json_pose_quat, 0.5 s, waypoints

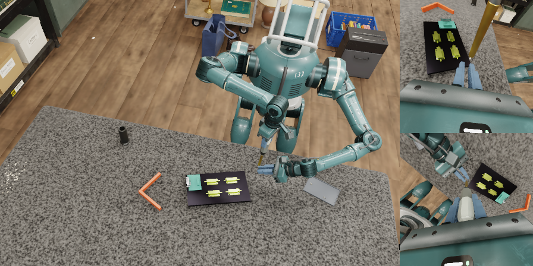R 437 -25 310, 0 0 -100, 88 -48 0, 27. L 439 -13 112, -9 -84 -53, -99 10 0, 10. Base. Camera 1270 -137 1359, -61 -12 -79, -23 97 3
{"right": {"position": [0.437, -0.025, 0.310], "rotation": [0.001, -0.860, -0.511, 0.000], "gripper": 0.027}, "left": {"position": [0.439, -0.013, 0.112], "rotation": [0.361, 0.585, -0.649, 0.325], "gripper": 0.010}, "base": [0.000, 0.000, 0.000]}

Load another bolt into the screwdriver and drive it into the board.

{"right": {"position": [0.464, -0.066, 0.305], "rotation": [0.001, -0.861, -0.509, 0.001], "gripper": 0.000}, "left": {"position": [0.439, 0.033, 0.110], "rotation": [0.373, 0.645, -0.609, 0.273], "gripper": 0.012}}
